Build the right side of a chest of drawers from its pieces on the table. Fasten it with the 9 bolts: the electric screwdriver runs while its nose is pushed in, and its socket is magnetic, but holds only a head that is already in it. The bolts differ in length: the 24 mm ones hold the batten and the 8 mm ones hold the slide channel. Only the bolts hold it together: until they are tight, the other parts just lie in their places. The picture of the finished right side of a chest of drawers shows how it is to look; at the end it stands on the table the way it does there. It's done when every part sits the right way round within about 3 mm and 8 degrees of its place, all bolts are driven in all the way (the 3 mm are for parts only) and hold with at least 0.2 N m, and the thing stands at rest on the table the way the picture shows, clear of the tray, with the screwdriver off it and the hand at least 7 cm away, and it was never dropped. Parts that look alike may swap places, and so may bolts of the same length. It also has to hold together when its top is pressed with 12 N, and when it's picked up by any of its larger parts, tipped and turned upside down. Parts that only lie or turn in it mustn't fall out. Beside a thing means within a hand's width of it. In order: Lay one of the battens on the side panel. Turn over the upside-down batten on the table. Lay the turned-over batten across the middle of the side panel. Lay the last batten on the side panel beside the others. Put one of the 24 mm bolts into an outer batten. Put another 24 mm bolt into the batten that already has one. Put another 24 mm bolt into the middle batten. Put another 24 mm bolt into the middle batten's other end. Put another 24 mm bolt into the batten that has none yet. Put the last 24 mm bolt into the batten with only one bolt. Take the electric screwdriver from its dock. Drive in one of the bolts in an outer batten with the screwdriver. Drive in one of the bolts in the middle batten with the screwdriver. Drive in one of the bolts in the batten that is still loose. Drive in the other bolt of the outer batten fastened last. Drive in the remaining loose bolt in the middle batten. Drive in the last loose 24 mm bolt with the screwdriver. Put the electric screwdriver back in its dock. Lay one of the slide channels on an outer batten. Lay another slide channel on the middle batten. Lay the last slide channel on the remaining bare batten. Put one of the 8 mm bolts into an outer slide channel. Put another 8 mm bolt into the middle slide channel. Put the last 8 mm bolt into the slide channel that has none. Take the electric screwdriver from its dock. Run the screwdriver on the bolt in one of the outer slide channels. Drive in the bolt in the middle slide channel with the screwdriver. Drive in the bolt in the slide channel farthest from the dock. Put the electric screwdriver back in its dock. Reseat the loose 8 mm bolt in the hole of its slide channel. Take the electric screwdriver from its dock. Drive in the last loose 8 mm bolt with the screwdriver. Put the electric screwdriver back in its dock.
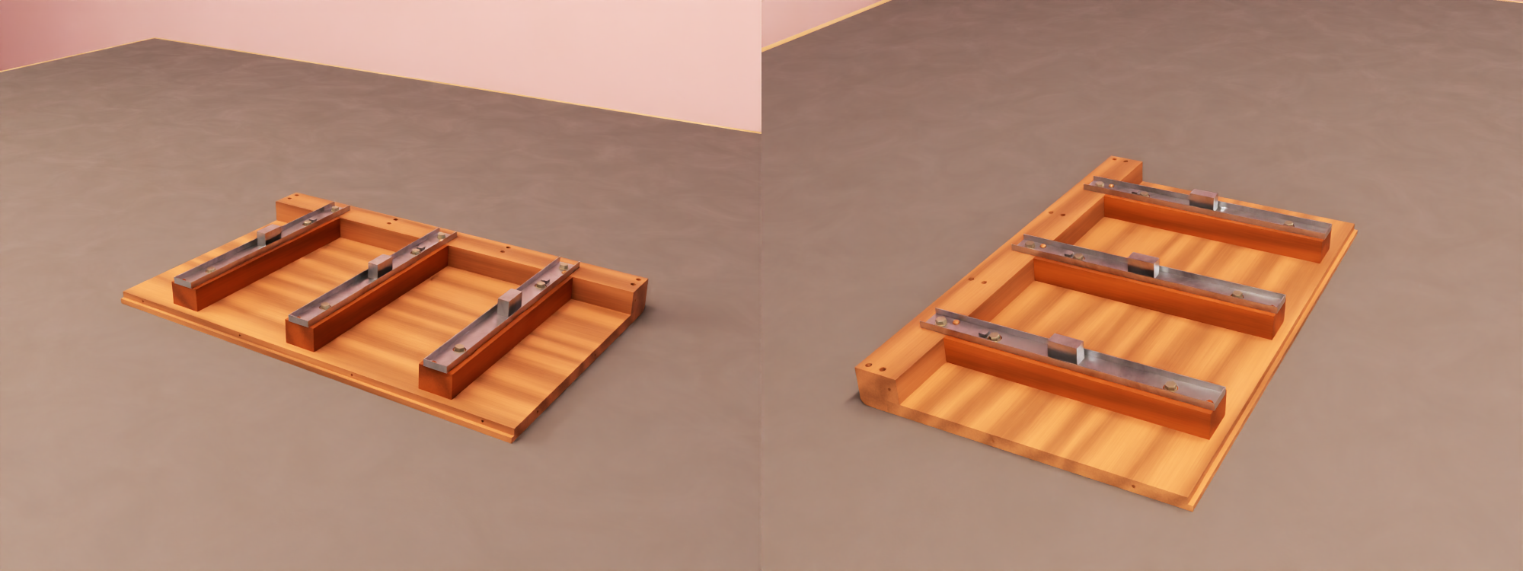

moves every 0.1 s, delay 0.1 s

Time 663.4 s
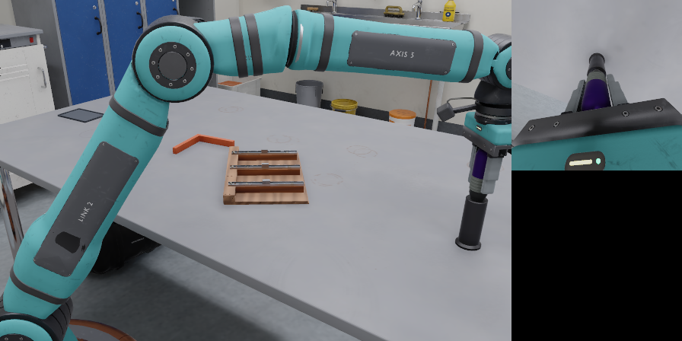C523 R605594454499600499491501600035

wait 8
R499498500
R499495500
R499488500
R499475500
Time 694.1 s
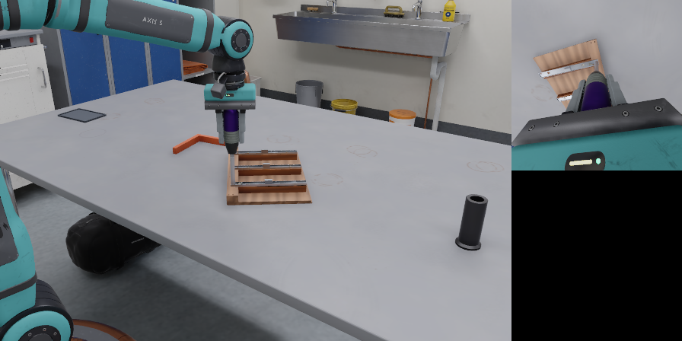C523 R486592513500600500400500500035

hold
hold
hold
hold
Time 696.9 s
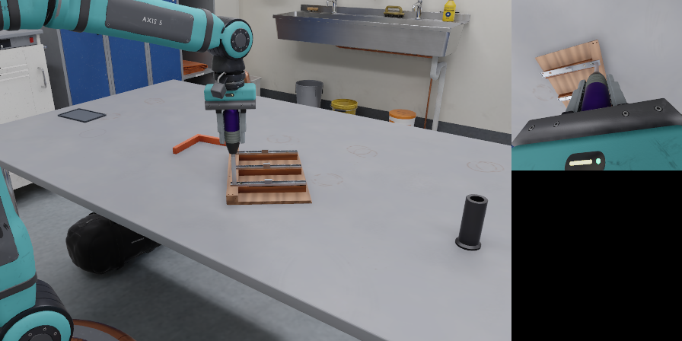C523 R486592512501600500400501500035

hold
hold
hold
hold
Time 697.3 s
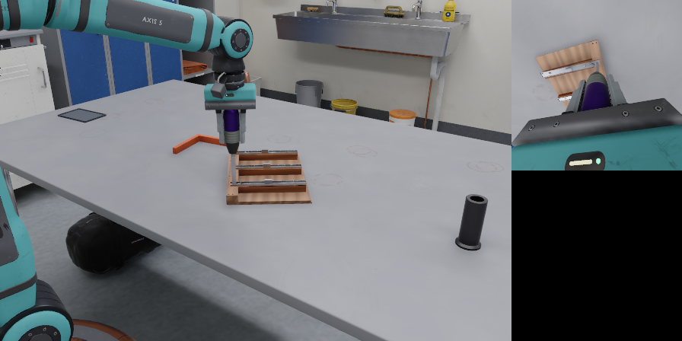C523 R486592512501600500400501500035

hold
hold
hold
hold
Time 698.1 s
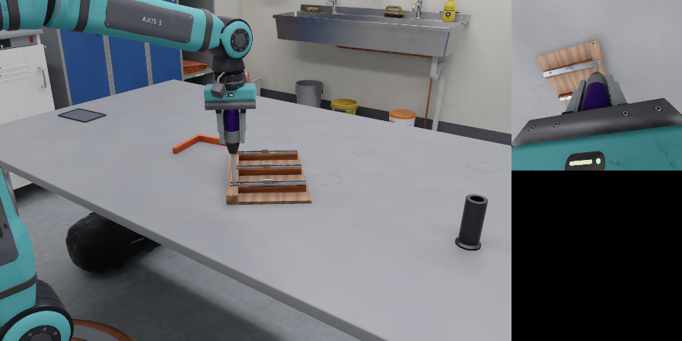C523 R487592512502600500400502500035

hold
hold
hold
hold
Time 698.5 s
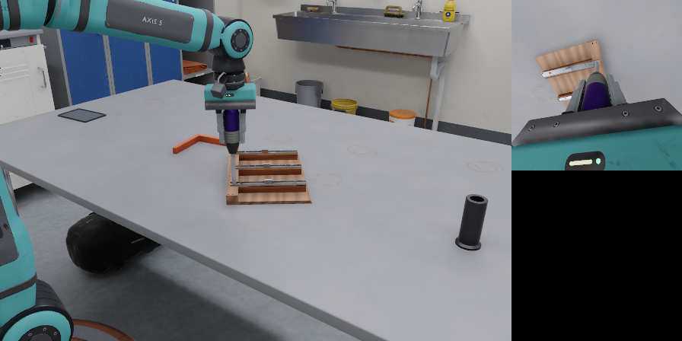C523 R487592512501600500400501500035

hold
hold
hold
hold
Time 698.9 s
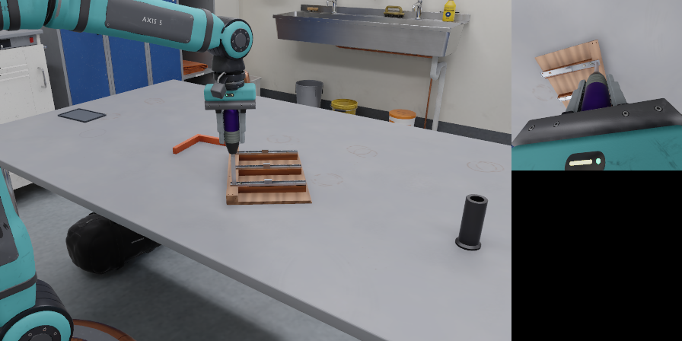C523 R486592512501600500400501500035

hold
hold
hold
hold
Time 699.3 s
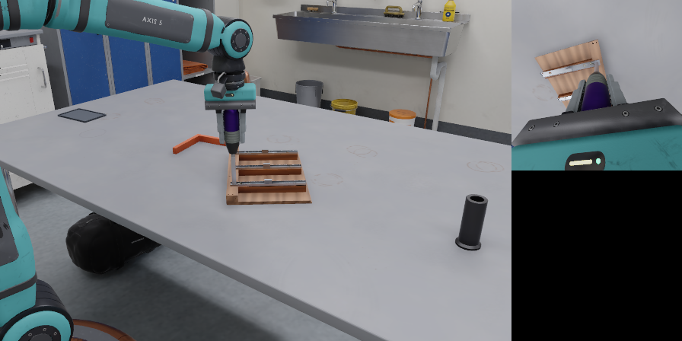C523 R486592512501600500400501500035

hold
hold
hold
R498503499
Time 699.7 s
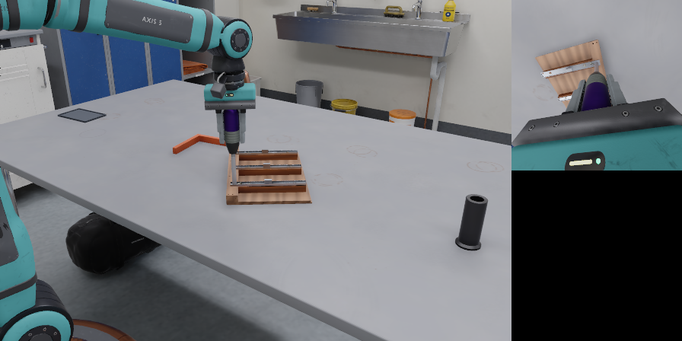C523 R486591512501600500400501500035

R499502499
R499501500
R499499500
R498498499
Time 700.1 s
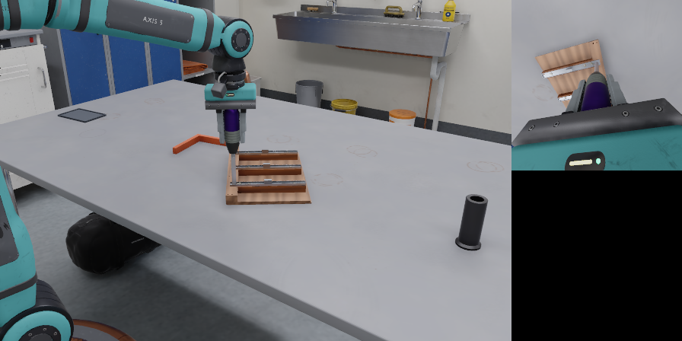C523 R487591512502600500400502500035

R498497499
R499497499
R499497500
R498495500
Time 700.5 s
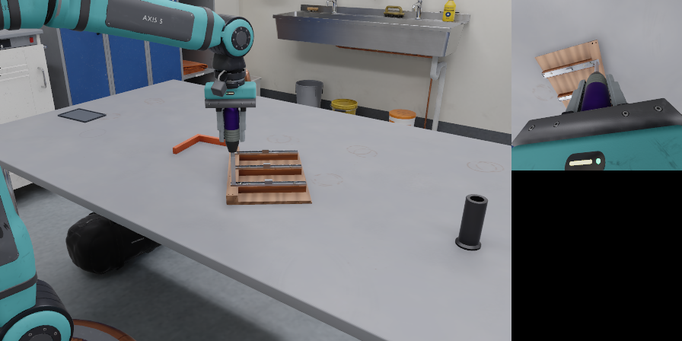C523 R486591512500600500400500500035

R498492500
R498490499
R499491499
R499492499
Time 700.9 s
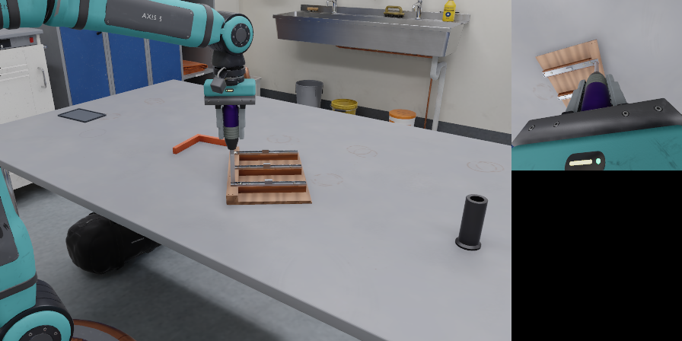C523 R486589512500600500400500500035

R499494499
R499495499
hold
hold
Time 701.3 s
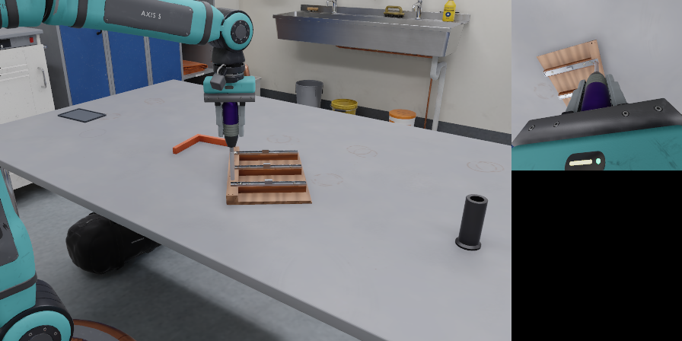C523 R486587512500600500400500500035

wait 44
R500495499
R500490499
R500486504
R501484510
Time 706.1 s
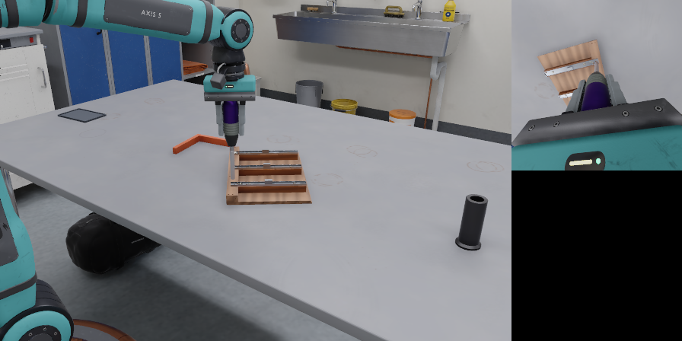C523 R486586512500600500400500500035

R503489526499499500500
R506496543
R508503555
R509506557500499500500
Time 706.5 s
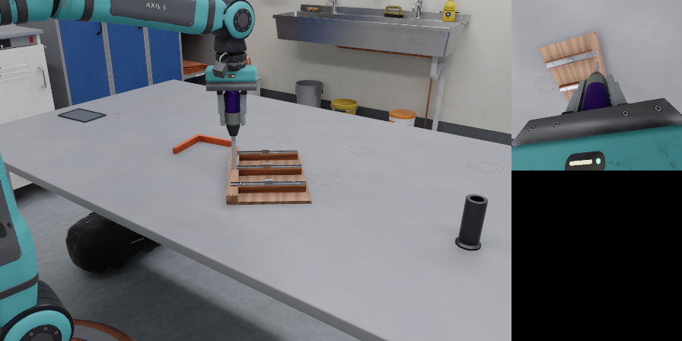C523 R487582517500600499400500500035

R507505544
R504502528
R501501512
R499501503
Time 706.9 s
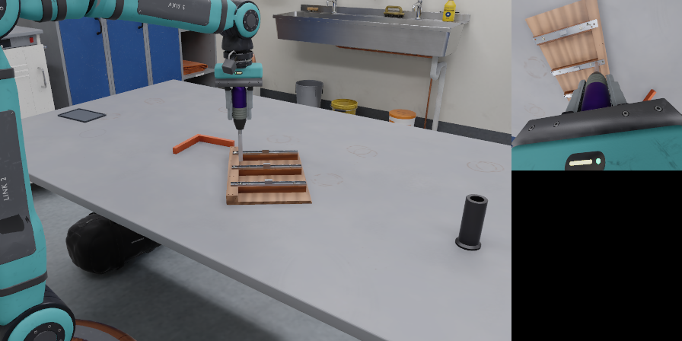C523 R490585537500600498400500499035

R499503499
R500503498
R500502498
hold
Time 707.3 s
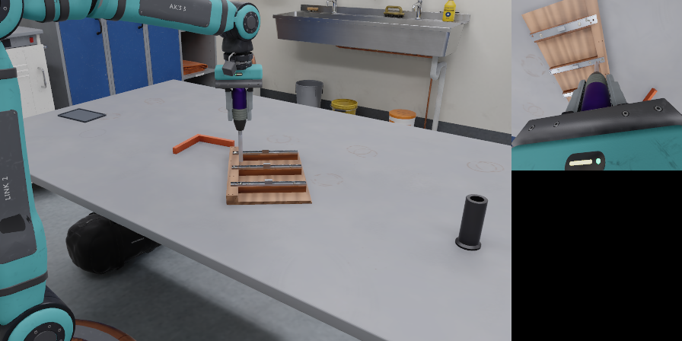C523 R490586537500600499400500499035

hold
hold
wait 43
R498498499
R495499499
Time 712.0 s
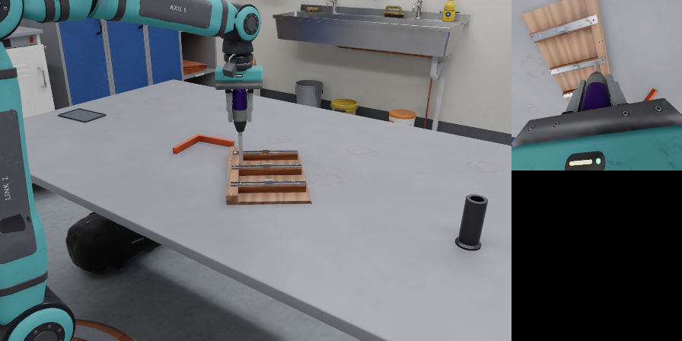C523 R490587537500600499400500499035

R493499499
R492499498500499500500
R492499498
R493500498
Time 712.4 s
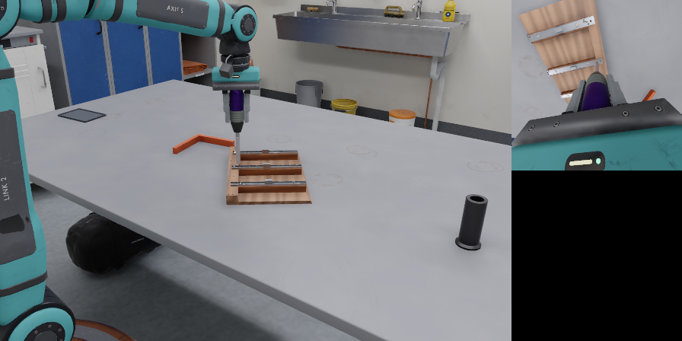C523 R489587537500600499400500498035

R493500499
R494501499
R495501499
R497501499
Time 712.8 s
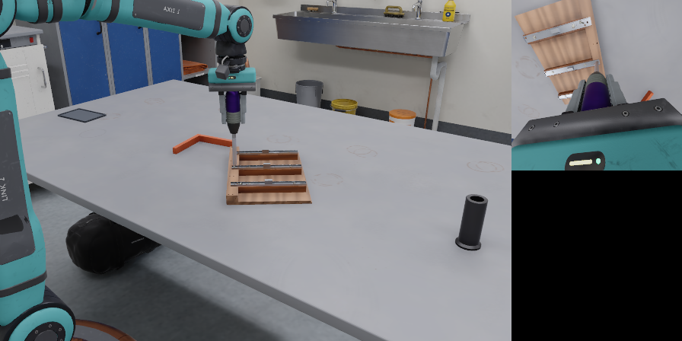C523 R486588537500600499400500498035

R499501500
hold
R500500500
R499500499
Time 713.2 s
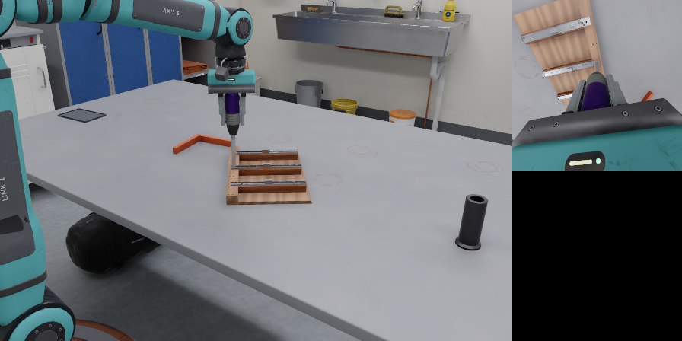C523 R486589537500600499400500498035

R499500499
R499500499
R500498499
hold
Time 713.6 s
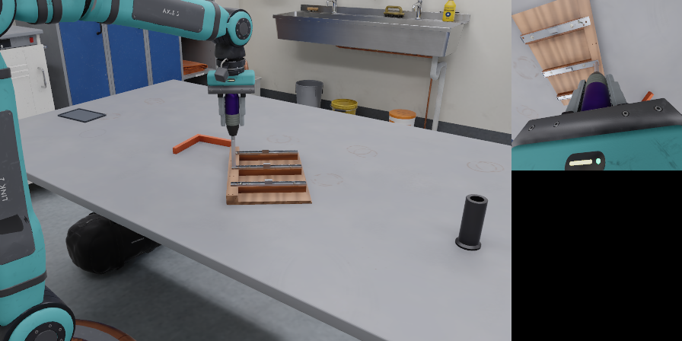C523 R486589537500600499400500498035

hold
hold
hold
hold
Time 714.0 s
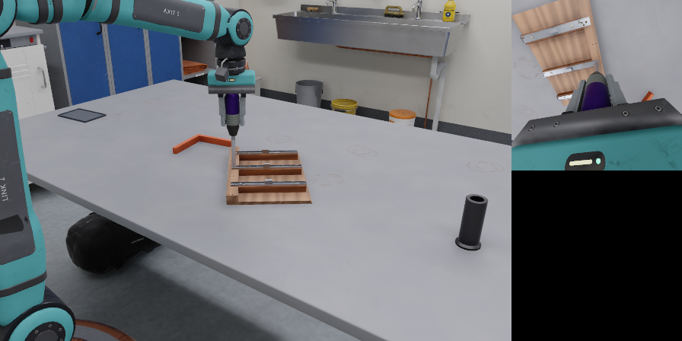C523 R486589537500600499400500498035

R499498499
hold
hold
hold
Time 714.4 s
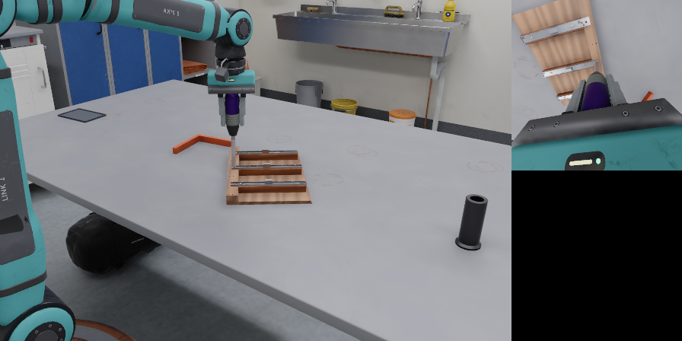C523 R486589537500600499400500498035

hold
hold
hold
hold
